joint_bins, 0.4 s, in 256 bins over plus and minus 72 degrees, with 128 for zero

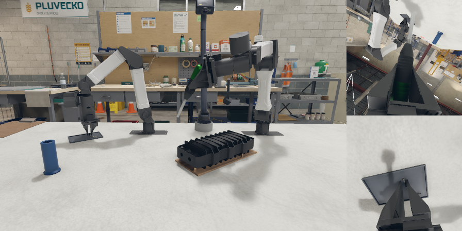R joints -69 8 121 51 90 -102, 126 -592 15, 0 0 -100, -54 84 -1, 13. L joints 37 13 89 12 24 -7, 328 -92 268, -24 -95 -17, 95 -20 -26, 35. Camera 1019 -143 312, -97 -3 -22, -3 100 0

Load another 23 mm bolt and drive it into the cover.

128 128 128 128 128 128 10 128 128 128 128 128 128 86
